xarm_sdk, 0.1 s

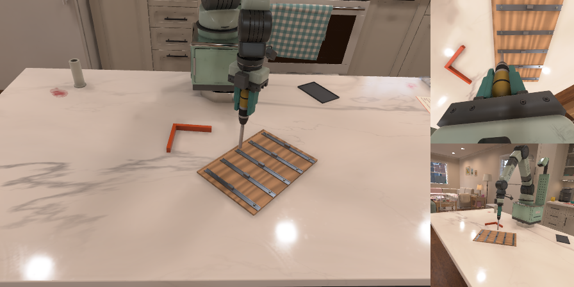R 404 31 178, 1 0 -100, 59 81 1, 31. Camera 1155 -93 649, -78 5 -62, 3 100 4
arm.set_servo_cartesian([404.0, 31.0, 177.9, 179.7, 0.7, 143.8])
arm.set_gripper_position(277)

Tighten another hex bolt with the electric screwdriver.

arm.set_servo_cartesian([403.5, 30.9, 176.4, 179.7, 0.7, 143.8])
arm.set_gripper_position(0)
